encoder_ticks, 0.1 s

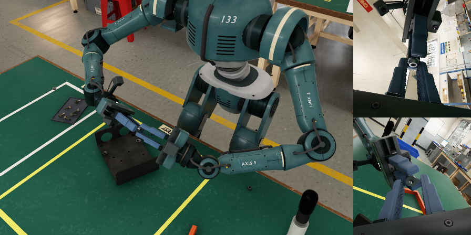R joints 51 44 -67 99 -30 32 -134, 472 -7 203, 14 99 -5, 70 -6 71, 26. L joints 37 40 -63 96 11 36 -87, 471 16 205, 27 -89 35, 70 -6 -71, 16. Torso joints 355. Base. Camera 964 535 867, -59 -47 -65, -62 79 -1
2632,2551,1283,3177,1711,2412,522,26,2474,2506,1328,3146,2173,2457,1053,16,355,0,0,2048

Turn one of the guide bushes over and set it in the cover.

2632,2551,1283,3177,1711,2412,522,0,2474,2506,1328,3146,2173,2457,1053,0,355,0,0,2048
